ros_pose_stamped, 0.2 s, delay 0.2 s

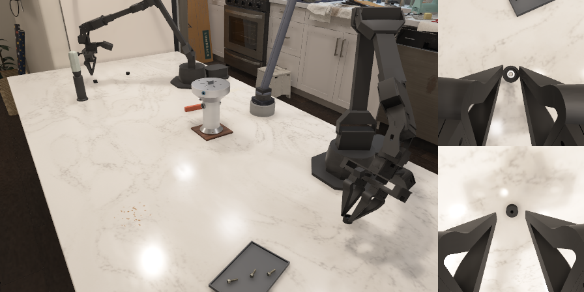R 473 -724 56, 1 0 -100, -30 -95 0, 35. L 300 656 83, 56 1 -83, -13 -99 -10, 19. Camera 831 974 565, -47 -73 -49, -84 54 0
right_pose: {position: {x: 0.4731, y: -0.7237, z: 0.0561}, orientation: {x: 0.988, y: -0.154, z: 0.004, w: 0.002}}
right_gripper: {position: 0.0352}
left_pose: {position: {x: 0.2996, y: 0.6556, z: 0.0829}, orientation: {x: -0.953, y: 0.077, z: -0.293, w: 0.028}}
left_gripper: {position: 0.0191}

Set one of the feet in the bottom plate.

right_pose: {position: {x: 0.4729, y: -0.7234, z: 0.0560}, orientation: {x: 0.988, y: -0.154, z: 0.004, w: 0.002}}
left_pose: {position: {x: 0.3616, y: 0.6004, z: 0.1189}, orientation: {x: -0.929, y: 0.200, z: -0.312, w: -0.004}}
left_gripper: {position: 0.0149}
